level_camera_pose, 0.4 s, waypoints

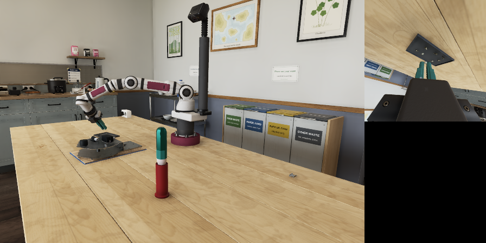R -483 313 1395, 22 74 63, -97 17 15, 6. Camera 377, 0 19 98, 100 -1 0
R379578599522574563403517515006

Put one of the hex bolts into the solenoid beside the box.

R381571571525591532407532481005
